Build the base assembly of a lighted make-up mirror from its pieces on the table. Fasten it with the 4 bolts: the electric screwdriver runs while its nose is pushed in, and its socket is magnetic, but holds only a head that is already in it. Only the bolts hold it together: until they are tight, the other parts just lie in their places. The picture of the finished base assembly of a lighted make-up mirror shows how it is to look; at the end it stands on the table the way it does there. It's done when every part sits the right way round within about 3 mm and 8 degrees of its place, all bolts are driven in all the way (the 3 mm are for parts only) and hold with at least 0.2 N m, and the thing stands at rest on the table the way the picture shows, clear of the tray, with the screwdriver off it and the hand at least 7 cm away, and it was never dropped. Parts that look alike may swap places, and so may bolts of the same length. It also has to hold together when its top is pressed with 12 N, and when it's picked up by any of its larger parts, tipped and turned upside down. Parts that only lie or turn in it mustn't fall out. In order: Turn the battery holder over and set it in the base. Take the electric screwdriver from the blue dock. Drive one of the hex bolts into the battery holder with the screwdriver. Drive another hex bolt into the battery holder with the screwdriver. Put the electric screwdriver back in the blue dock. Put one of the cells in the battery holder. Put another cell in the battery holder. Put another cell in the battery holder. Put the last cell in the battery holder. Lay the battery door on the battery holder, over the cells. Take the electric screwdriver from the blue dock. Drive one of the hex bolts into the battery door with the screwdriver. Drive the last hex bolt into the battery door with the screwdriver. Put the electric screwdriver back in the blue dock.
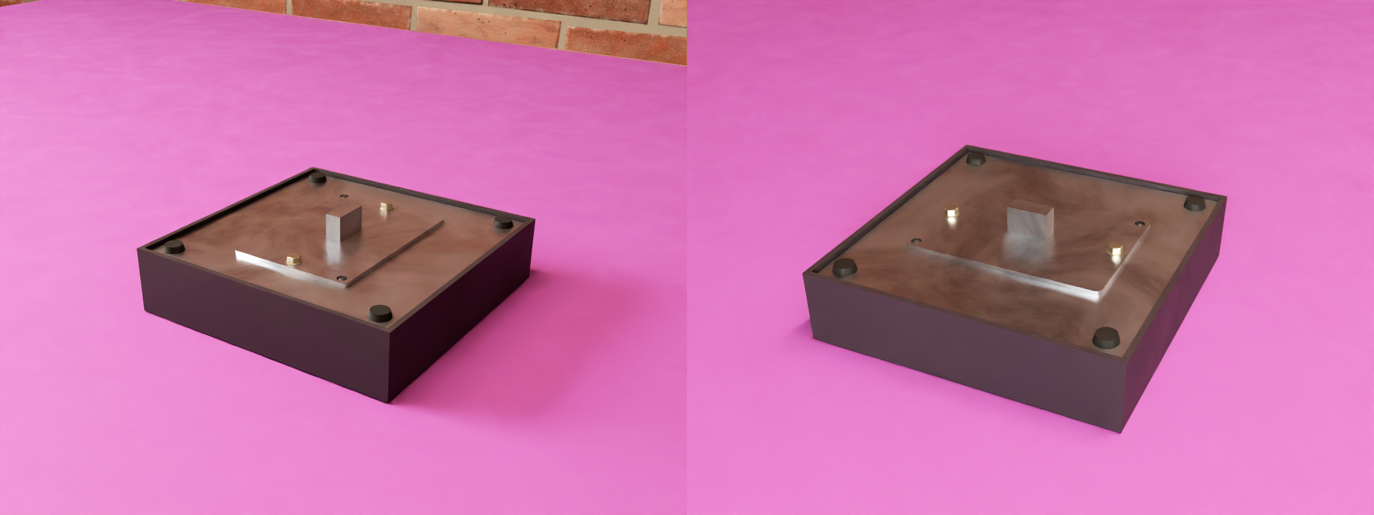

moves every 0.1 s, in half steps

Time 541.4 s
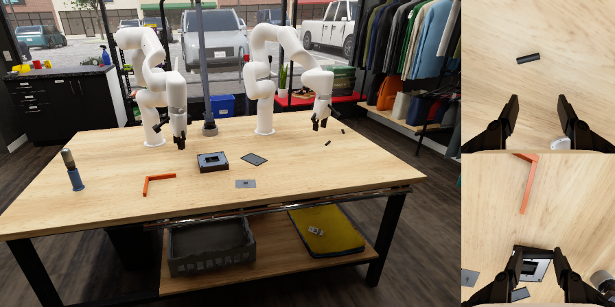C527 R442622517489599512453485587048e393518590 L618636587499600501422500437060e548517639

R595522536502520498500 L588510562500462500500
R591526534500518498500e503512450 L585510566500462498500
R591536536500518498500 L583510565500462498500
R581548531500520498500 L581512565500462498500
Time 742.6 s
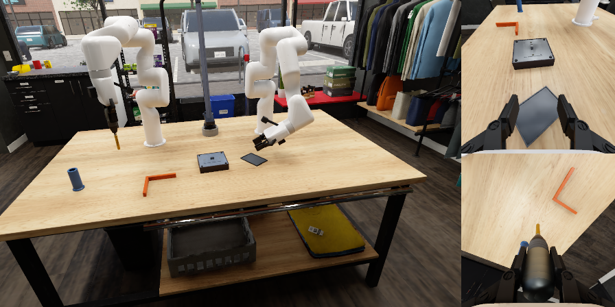C527 R376584502501600501563500422036e386517608 L527637540413548494493500600060e555522602

R399504471498522502500
R393510470500522502500
R391512470500524500500
R393514468500524500500
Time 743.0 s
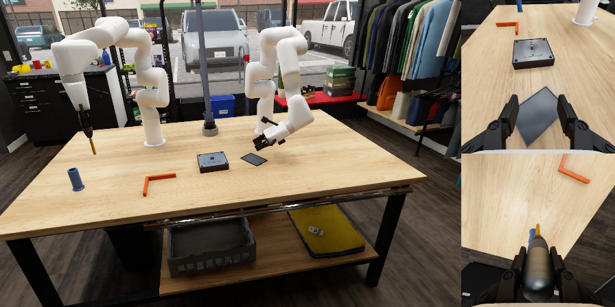C527 R352586495500600500549500413036e383517597 L527637540413548494493500600060e555522602

R401516471500522500500
R412520474500520500500
R435518483498516502500
R459514491498512502500
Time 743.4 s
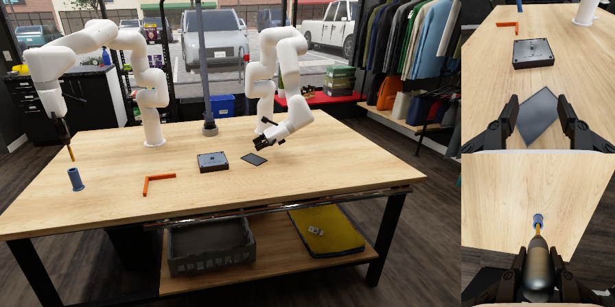C527 R334591490501600501535500406036e379518585 L527637540413548494493500600060e555522602

R482504496
R494500499
hold
hold
hold
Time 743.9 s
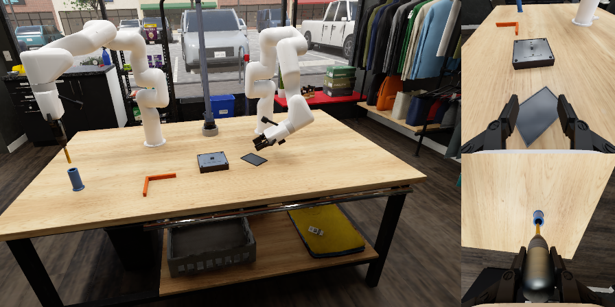C527 R331592489500600500532500405036e378519585 L527637540413548494493500600060e555522602

hold
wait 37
R500502500
R500514498
R500528498
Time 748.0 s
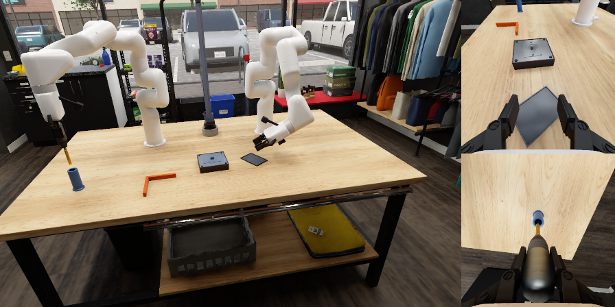C527 R331594489500600500533500405036e378519584 L527637540413548494493500600060e555522602

R500540498
R500546498
R500556500
R500560502
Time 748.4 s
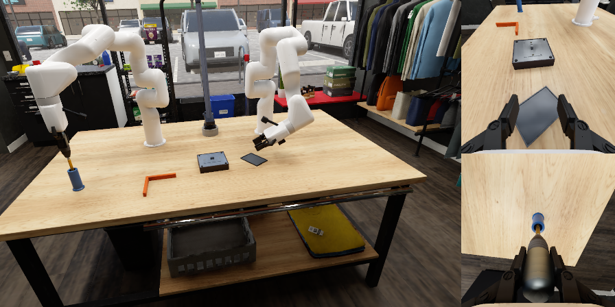C527 R331605489500600500533500406036e378519582 L527637540413548494493500600060e555522602

R500558504
R502558504
R502550502
R500534500
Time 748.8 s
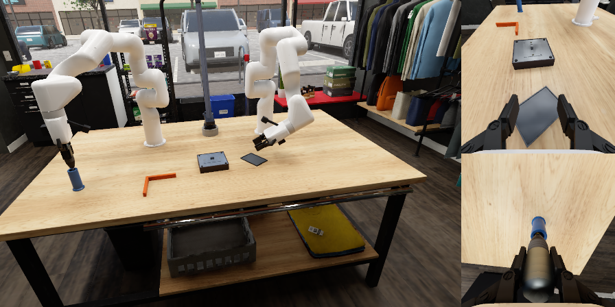C527 R331617489500600500533500406036e377520579 L527637540413548494493500600060e555522602

R498518500
hold
hold
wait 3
R500500498
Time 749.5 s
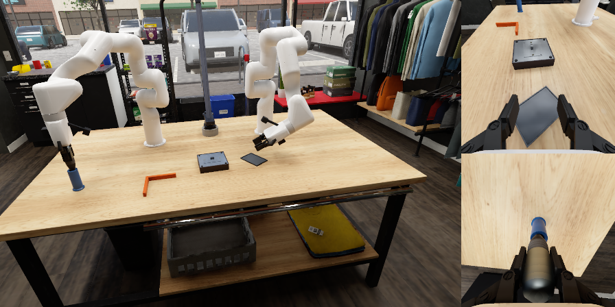C527 R331619489500600500533500406036e377520578 L527637540413548494493500600060e555522602

R500506496
R502510498
R502510500
R502510500
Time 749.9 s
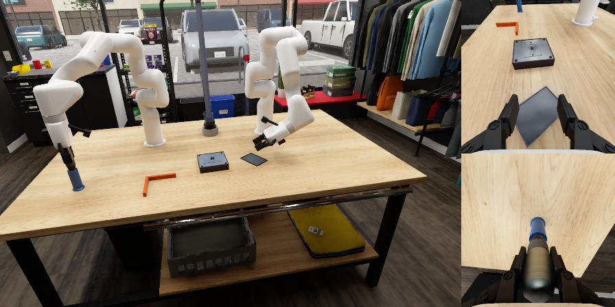C527 R331621489500600499533499405036e376521578 L527637540413548494493500600060e555522602

R502514502
R504510502
R502498500
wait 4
R502498500500500500500
hold
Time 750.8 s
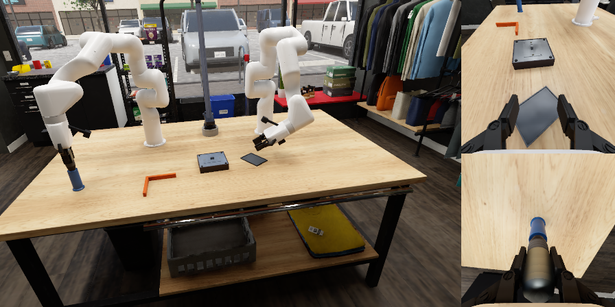C527 R331621489499600499533500405036e376521577 L527637540413548494493500600060e555522602

R504500502500500498516
hold
R504500502502500498500
hold
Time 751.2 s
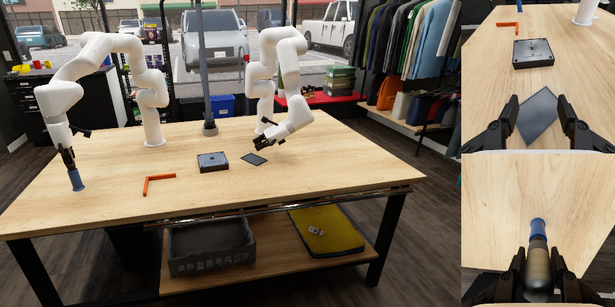C527 R332621489500600500533500406044e376521578 L527637540413548494493500600060e555522602

R498500500
hold
hold
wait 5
R500496500
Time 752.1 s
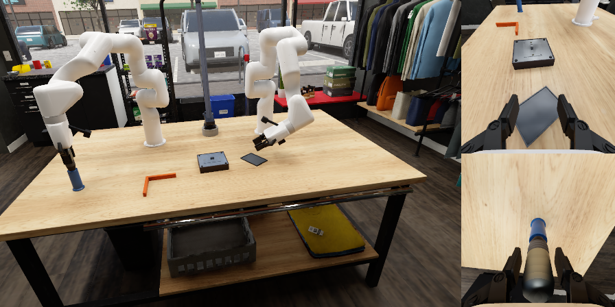C527 R332621489500600500533500405052e376521577 L527637540413548494493500600060e555522602

R500480500
R500458500
R500436500
R500430502
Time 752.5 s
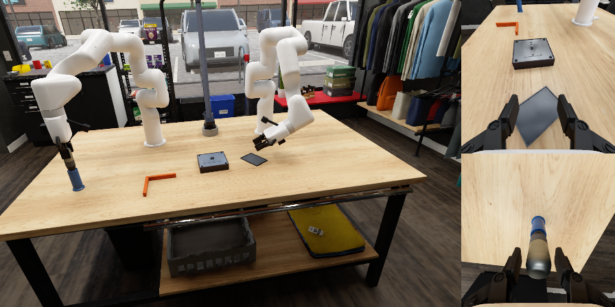C527 R332613489500600500533500405052e377520580 L527637540413548494493500600060e555522602

R500440500
R500462498
R502484498
hold
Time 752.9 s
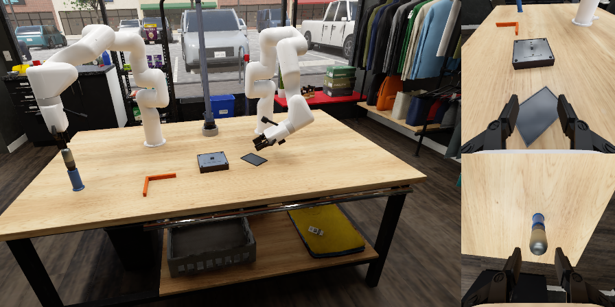C527 R332604489500600500532500405052e378519583 L527637540413548494493500600060e555522602

hold
hold
R500500500
hold
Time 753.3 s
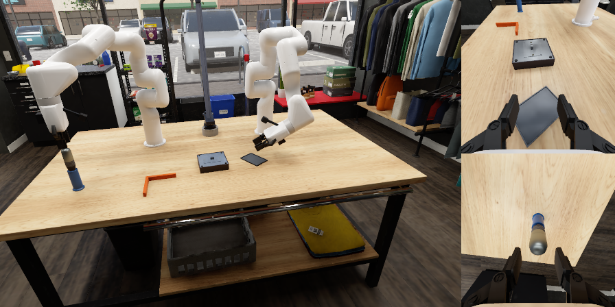C527 R332604489500600500533500405052e378519582 L527637540413548494493500600060e555522602

hold
hold
hold
hold
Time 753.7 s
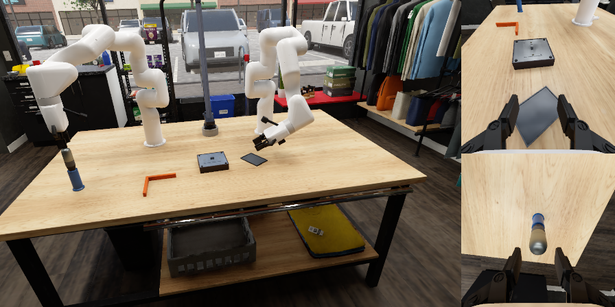C527 R332604489500600500533500405052e378519582 L527637540413548494493500600060e555522602

done
